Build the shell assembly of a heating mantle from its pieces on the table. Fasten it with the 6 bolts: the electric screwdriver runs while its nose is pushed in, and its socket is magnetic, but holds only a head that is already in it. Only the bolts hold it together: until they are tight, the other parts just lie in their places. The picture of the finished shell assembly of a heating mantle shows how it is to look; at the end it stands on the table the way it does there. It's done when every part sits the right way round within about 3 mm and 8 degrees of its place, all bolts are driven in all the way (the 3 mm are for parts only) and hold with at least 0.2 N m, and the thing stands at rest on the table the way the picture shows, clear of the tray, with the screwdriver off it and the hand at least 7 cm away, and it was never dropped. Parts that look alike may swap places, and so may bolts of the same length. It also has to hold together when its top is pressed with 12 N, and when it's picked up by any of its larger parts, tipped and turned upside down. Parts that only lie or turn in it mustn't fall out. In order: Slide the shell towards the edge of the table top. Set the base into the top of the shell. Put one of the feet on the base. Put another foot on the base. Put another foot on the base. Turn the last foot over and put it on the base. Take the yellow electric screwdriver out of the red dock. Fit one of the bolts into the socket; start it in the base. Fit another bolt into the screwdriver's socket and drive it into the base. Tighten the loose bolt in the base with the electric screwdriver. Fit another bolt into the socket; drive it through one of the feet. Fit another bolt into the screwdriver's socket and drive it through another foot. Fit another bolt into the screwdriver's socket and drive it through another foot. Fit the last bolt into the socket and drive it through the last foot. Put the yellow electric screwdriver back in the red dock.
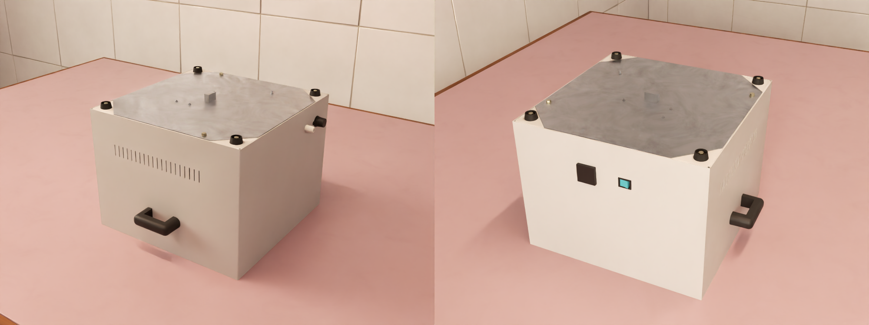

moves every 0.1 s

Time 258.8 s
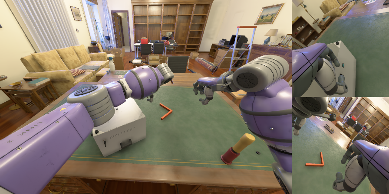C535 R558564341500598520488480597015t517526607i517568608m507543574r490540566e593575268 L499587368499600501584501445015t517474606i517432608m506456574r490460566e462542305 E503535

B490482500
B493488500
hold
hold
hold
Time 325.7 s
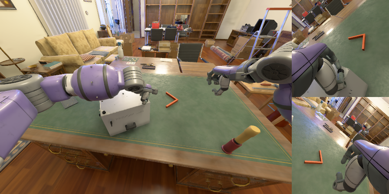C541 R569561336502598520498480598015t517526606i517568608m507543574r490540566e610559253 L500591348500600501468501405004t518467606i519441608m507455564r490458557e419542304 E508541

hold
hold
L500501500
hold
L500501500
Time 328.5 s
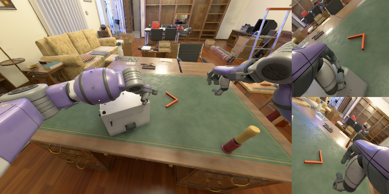C541 R569561336502598520498480598015t517526606i517568608m507543574r490540566e610559253 L500592348500600500468500405004t518467607i519441608m507455564r490458557e419549302 E508541

Le505525495
hold
hold
Lt500498499i500503499
Lt500499500i500501500
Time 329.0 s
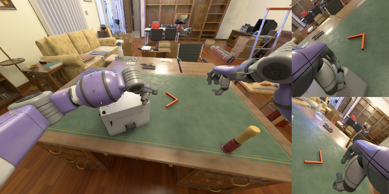C541 R569561336502598521498480598015t517526606i517568608m507543574r490540566e610559253 L500592348500600500468500405004t517467606i518441608m507455564r490458557e420555301 E508541

Lt500501500i500499500
Lt500502500
Lt500503501i500498500
Lt500503501i500497500
Lt500506500i499491500m500501502r500501502
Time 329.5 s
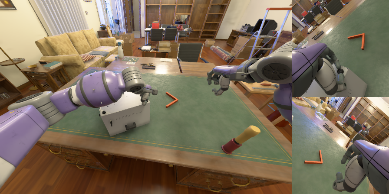C541 R569561336502598520498480598015t517526606i517568608m507543574r490540566e610559253 L500592348500600500468500405008t517470607i519439608m507455564r490458557e420555301 E508541

Lt500506500i499491500m500501505r500501505
Li499494500m500500506r500502506
Lt500501500i499497500m500500506r500501505
Lm500500505r500501504
hold
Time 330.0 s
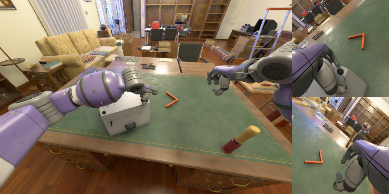C541 R569561336502598520498480598015t517526606i517568608m507543574r490540566e610559253 L500592348500600500468500405017t517475607i517431608m507456573r490460565e420555301 E508541

Li499500500m500500502
hold
Li500501500
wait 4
L500499500
L500497500
L499494500
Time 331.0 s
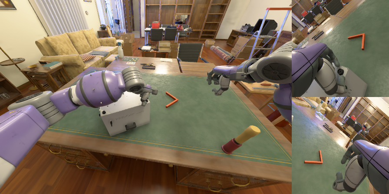C541 R569561336502598520498480598015t517526606i517568608m507543574r490540566e610559253 L500592348500600500468500405016t517475607i517432608m507456574r490460566e420555301 E508541

L498491500
L496489501
L494488501
L492489501
L491491501
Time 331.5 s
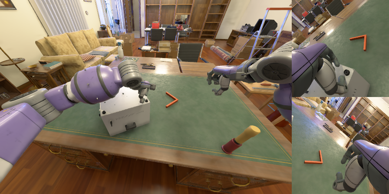C541 R569561336502598520498480598015t517526606i517568608m507543574r490540566e610559253 L497586348501600500468500405016t517475607i517432608m507456574r490460566e419553301 E508541

L493494501
hold
L499499500
hold
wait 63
L500499500
